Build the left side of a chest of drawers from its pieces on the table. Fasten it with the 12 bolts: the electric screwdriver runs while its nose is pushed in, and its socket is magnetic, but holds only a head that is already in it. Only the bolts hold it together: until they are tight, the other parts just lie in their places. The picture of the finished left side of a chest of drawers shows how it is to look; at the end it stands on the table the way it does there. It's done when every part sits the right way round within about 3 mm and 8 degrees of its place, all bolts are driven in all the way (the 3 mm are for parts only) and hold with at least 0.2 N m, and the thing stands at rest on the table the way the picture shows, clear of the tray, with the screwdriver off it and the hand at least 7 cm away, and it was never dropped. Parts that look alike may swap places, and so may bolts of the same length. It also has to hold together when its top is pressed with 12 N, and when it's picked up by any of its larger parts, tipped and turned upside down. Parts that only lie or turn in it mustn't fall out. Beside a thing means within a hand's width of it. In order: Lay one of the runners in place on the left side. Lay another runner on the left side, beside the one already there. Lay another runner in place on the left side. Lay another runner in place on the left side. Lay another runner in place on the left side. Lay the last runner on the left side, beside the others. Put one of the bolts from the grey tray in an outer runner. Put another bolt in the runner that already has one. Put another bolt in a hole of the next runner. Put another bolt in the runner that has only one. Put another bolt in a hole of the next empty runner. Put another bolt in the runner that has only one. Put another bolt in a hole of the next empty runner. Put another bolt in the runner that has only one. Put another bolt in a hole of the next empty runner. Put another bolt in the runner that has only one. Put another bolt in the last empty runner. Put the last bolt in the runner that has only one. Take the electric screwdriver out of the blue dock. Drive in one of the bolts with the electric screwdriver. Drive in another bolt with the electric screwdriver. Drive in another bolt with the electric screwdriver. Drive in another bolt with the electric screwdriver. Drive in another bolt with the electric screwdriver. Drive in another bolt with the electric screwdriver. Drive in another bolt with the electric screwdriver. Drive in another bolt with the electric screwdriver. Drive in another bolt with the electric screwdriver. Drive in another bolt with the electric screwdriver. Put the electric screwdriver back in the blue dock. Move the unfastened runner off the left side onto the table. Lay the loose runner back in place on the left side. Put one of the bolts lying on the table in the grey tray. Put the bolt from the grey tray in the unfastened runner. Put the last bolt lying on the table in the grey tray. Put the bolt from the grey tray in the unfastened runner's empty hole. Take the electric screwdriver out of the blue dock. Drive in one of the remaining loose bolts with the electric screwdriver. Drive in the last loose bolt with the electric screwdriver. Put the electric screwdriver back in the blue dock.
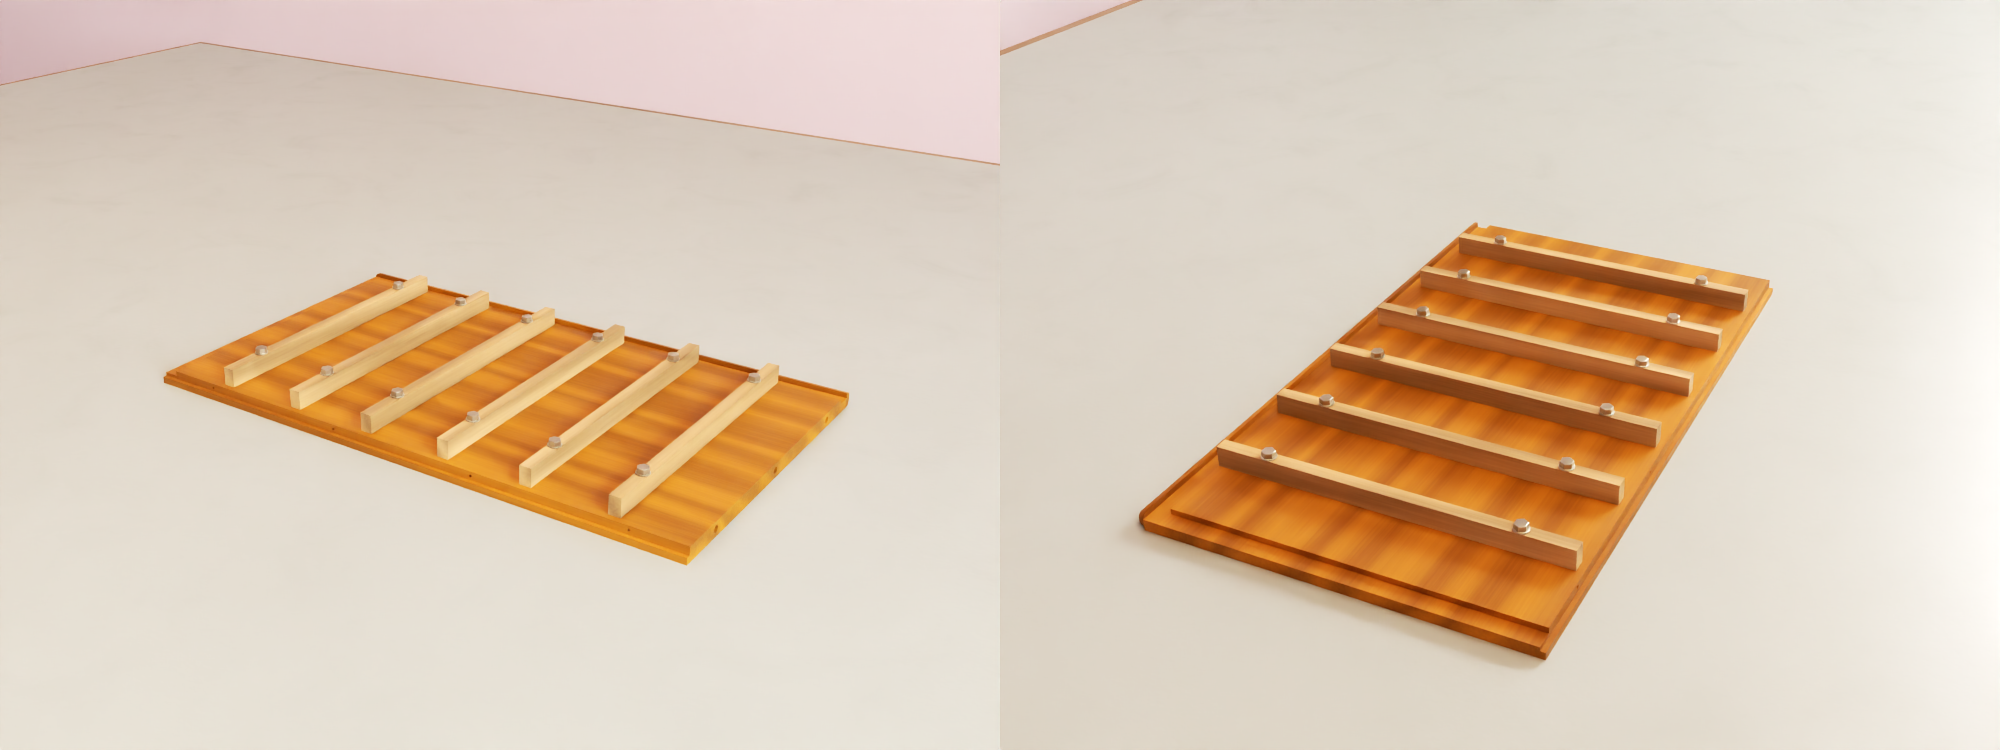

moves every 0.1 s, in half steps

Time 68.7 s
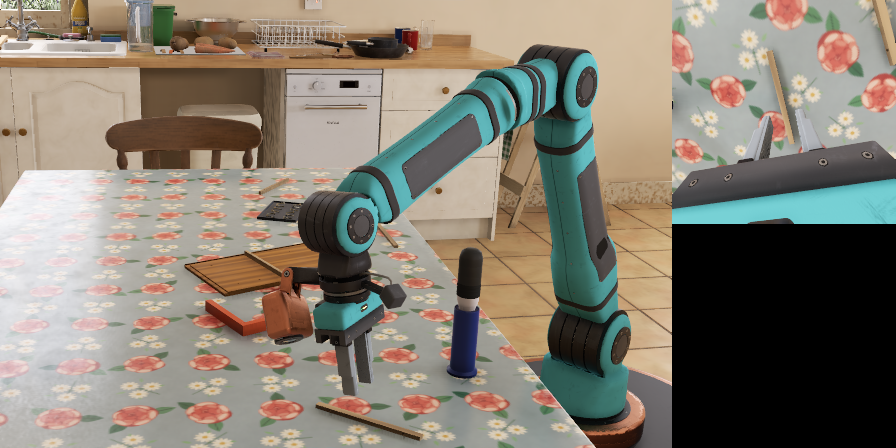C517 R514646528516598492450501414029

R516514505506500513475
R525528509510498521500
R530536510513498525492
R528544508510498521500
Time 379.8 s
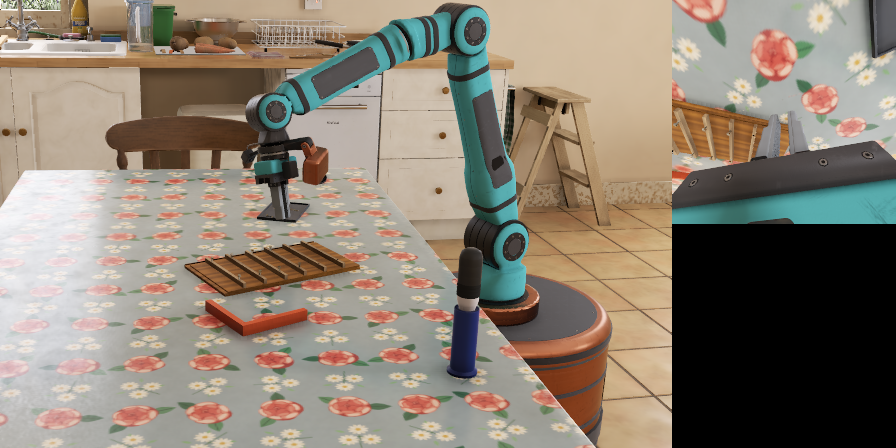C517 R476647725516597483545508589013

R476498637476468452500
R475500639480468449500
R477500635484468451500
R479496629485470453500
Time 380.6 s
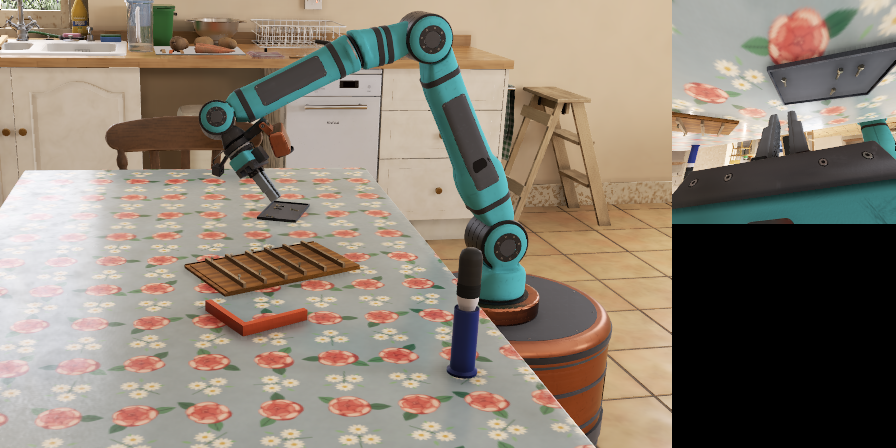C517 R470647763564573477522512597013

R503498514
R502496504
hold
hold
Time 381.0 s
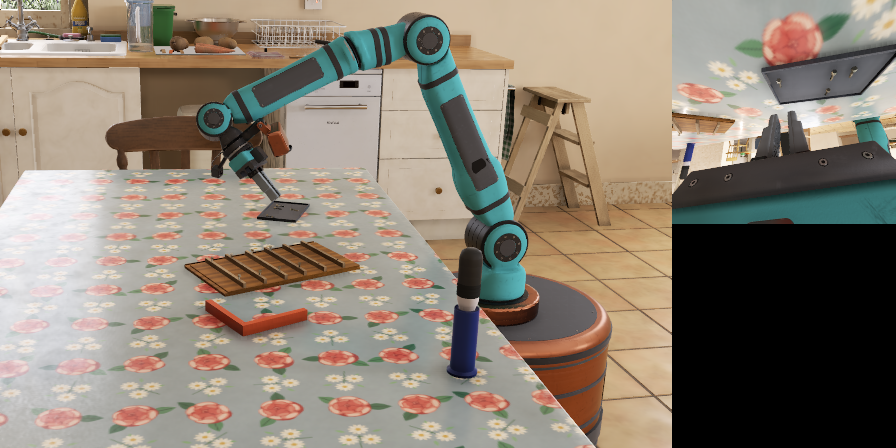C517 R470646764566572478521511597013

hold
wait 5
R499506502
R491520503
R485536505500502500500
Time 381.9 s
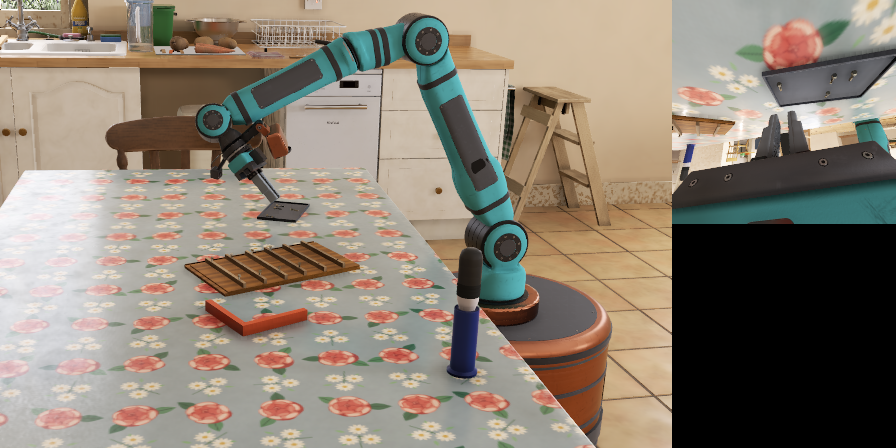C517 R469647764565572478521511597013

R482546505
R487546506
R493540503501502503500
R497530501
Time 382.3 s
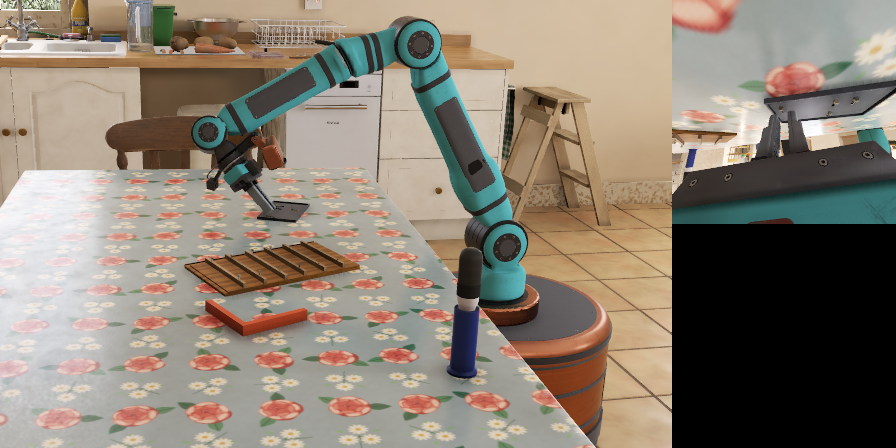C517 R466656765565572478522511597013

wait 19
R502500501
R502498501
R500496500
hold
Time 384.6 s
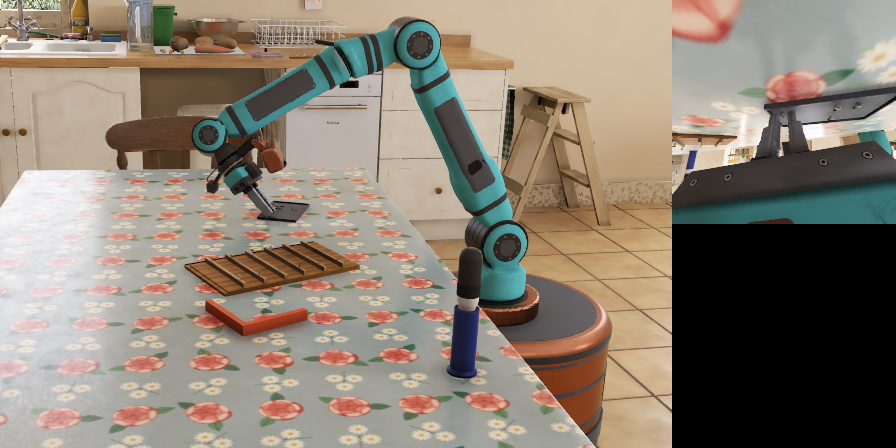C517 R466657765565573477522511597013

R500498500
hold
R502502501
R502500501500500500500
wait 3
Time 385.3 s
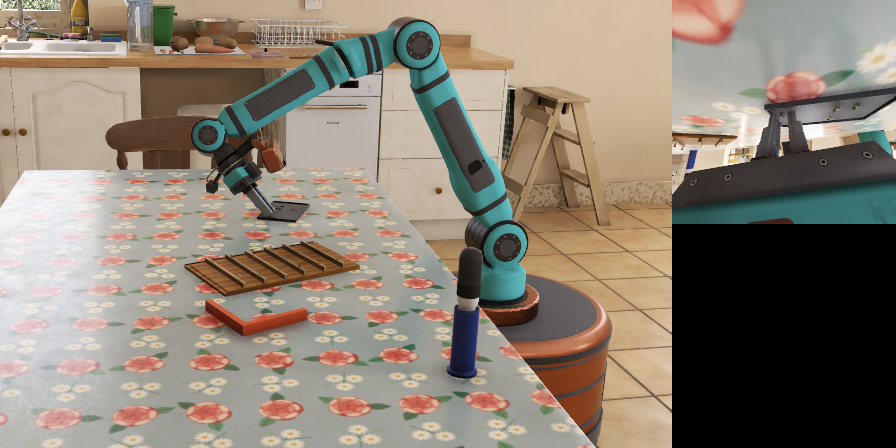C517 R466657765565572477522511597013

hold
R503500499502500501497
hold
R502502501502500501497
R502500501
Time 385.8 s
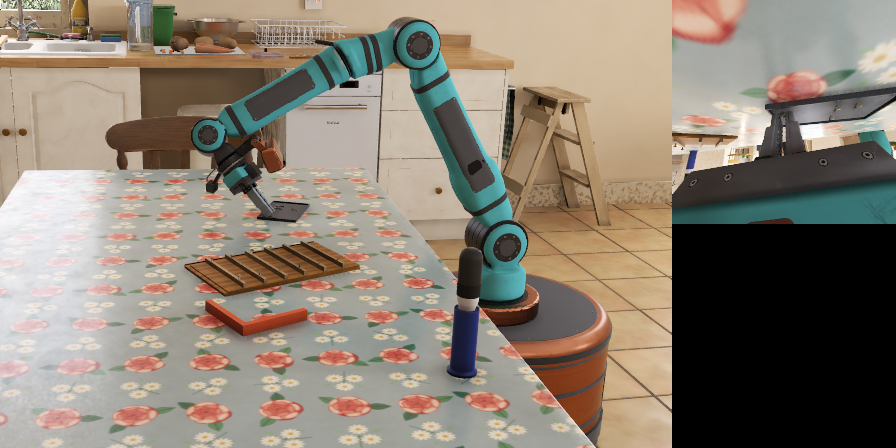C517 R466657765565573477522511597007

hold
hold
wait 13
R503498499
R504482498502500508500
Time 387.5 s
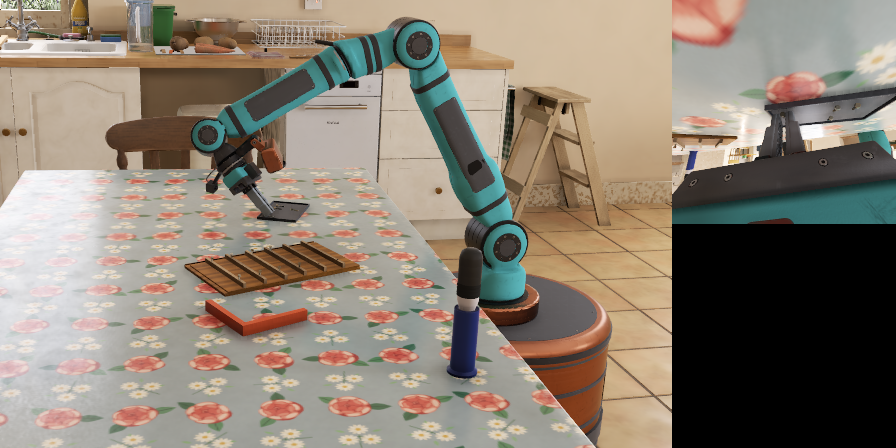C517 R466657765565573478522510597007

R504464493504502517500
R506448475507508530500
R510444452511516543500
R517456418514526552500
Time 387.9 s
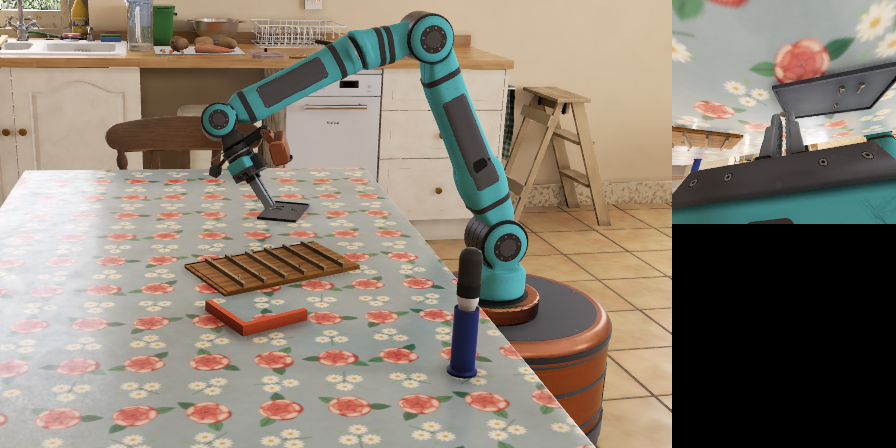C517 R467650760552583478525510596007

R524472392516532556500
R530484376521538556500
R532488369524540556500
R534488370526540555500
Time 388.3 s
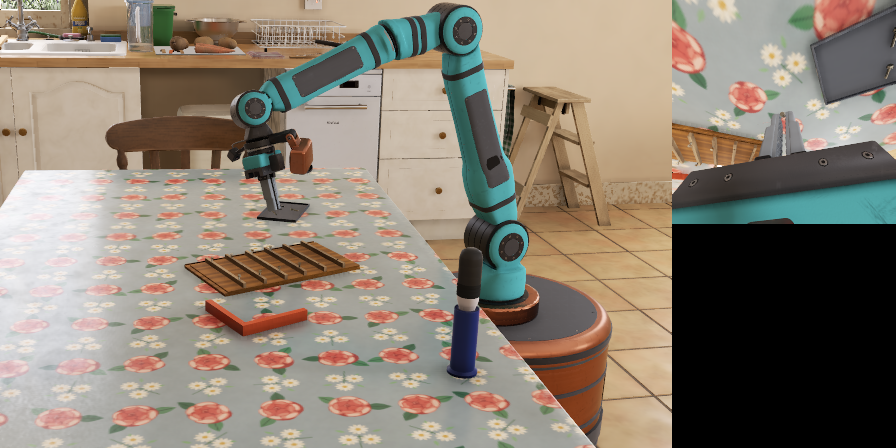C517 R470648742521596483541507591007

R535486372529540554500
R537486376531540551500
R537484379534540551500
R539486380536540547500
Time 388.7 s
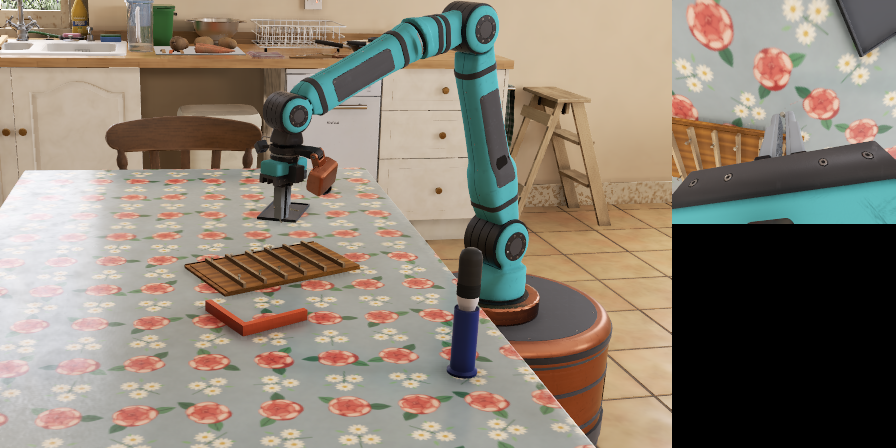C517 R475646725496600498556504583007

R540486383540540545500
R541486384542542542500
R543486389543542540500
R537496402542540534500
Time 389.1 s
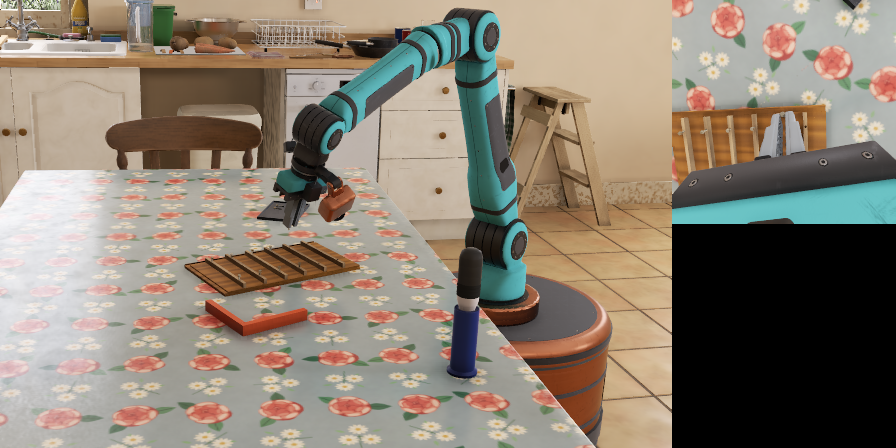C517 R481644705474592528575500567007

R529510419537534528500
R515528450526524519500
R504538479515514510500
R499532502507506504500
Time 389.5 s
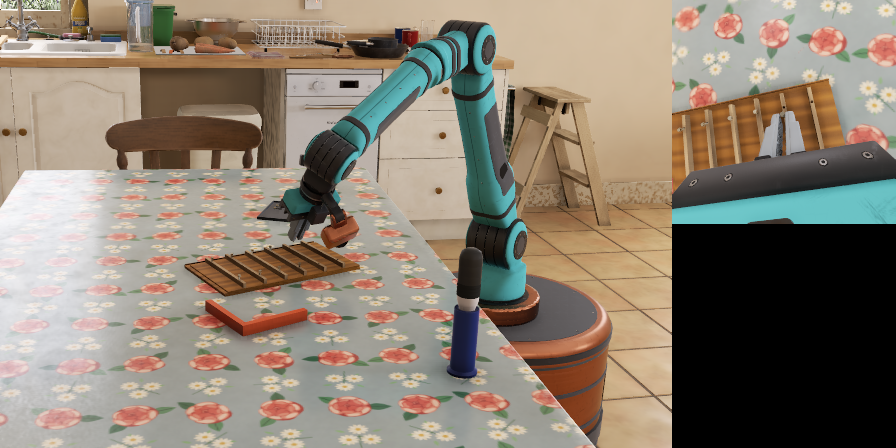C517 R484647696470584544582500557007

hold
hold
hold
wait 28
R497498505
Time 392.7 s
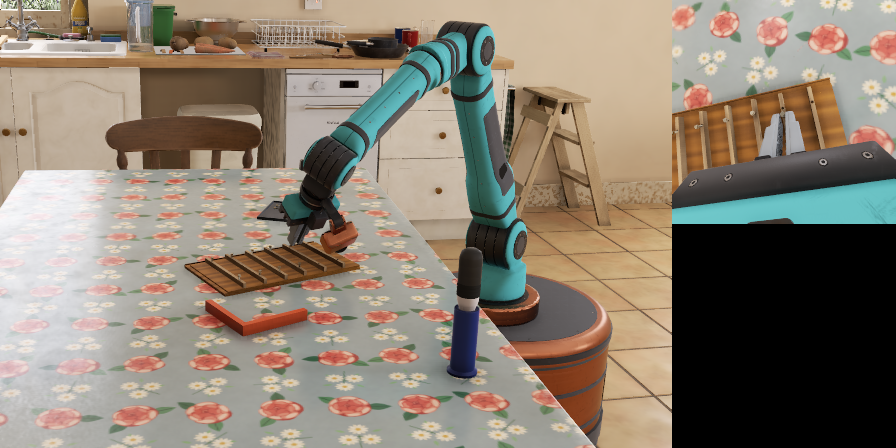C517 R484650697470584545583499556007

R494498510
R491498513
R490500515
R491502513
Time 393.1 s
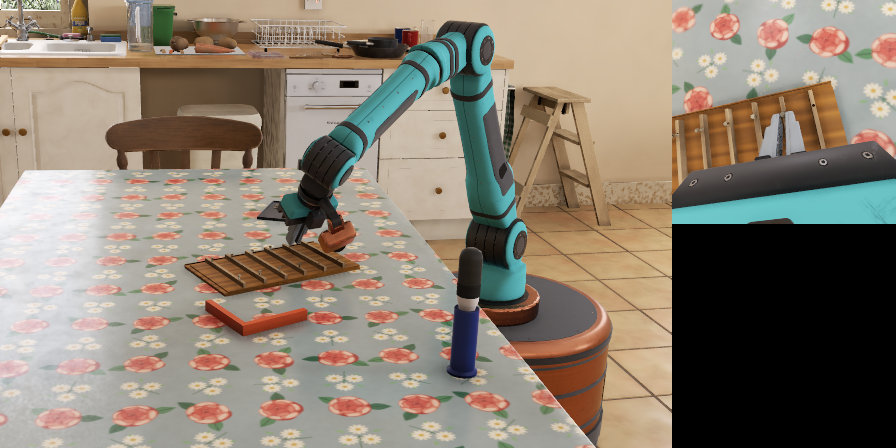C517 R482650698470584545583499556007

R491504513
hold
hold
hold
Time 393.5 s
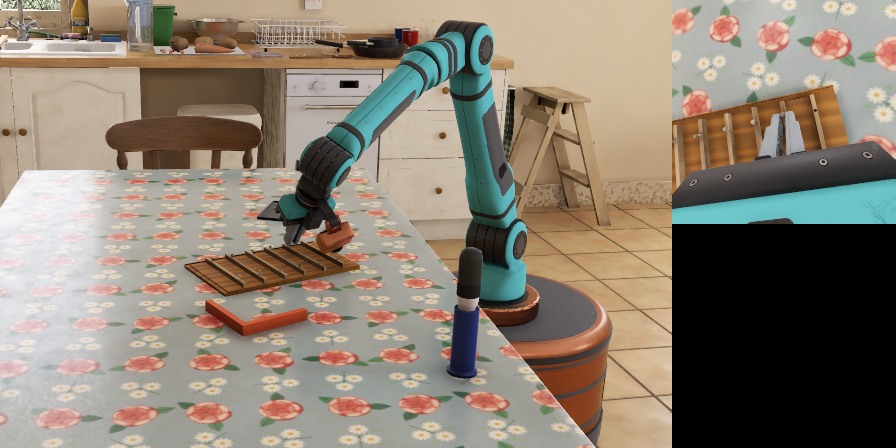C517 R481651700470584545583499556007

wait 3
R501500503
R502504501
R502510501
R500508500
hold
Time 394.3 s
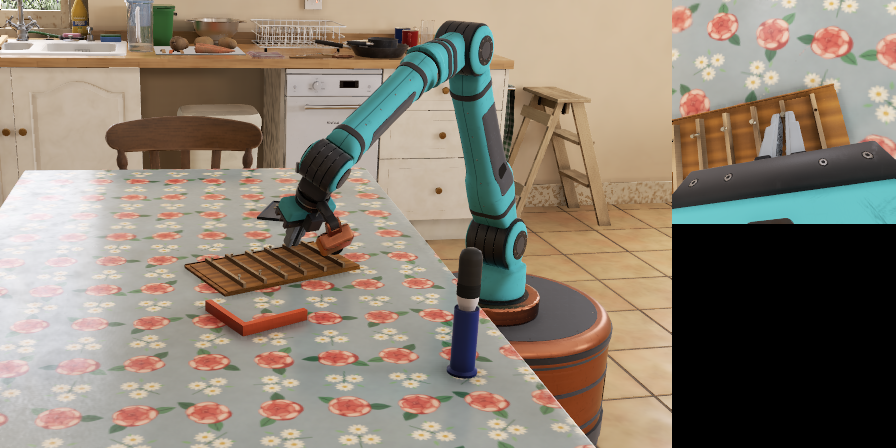C517 R482653699470584545583499556007

hold
R501498503
hold
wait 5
R501498503500500500505
